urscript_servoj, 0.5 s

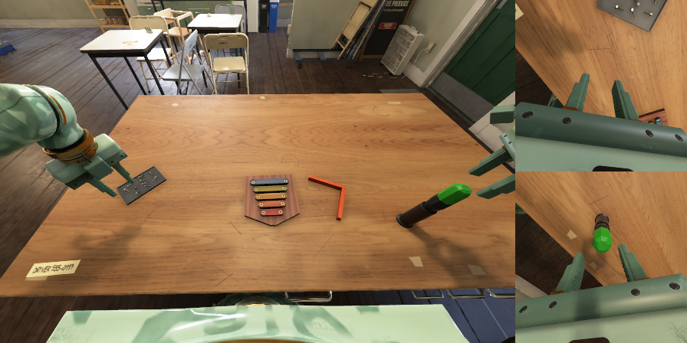R joints 123 95 -102 114 137 -125 -2, 361 -488 241, 0 1 -100, 91 -41 0, 52. L joints 61 71 -47 124 128 -126 -35, 399 341 184, 0 0 -100, 80 -60 0, 36. Torso joints 282. Base. Camera 163 -1 548, 60 -1 -80, -1 -100 0
servoj([2.1418, 1.6589, -1.7828, 1.9866, 2.3868, -2.1846, -0.0422]) # right
rq_move(134) # right
servoj([1.0566, 1.2450, -0.8131, 2.1660, 2.2316, -2.2042, -0.6025]) # left
rq_move(171) # left
set_torso([0.282])
set_base([0.000, 0.000, 0.0000])

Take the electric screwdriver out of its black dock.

servoj([2.0692, 1.6671, -1.8748, 1.9957, 2.1913, -1.9521, -0.4543]) # right
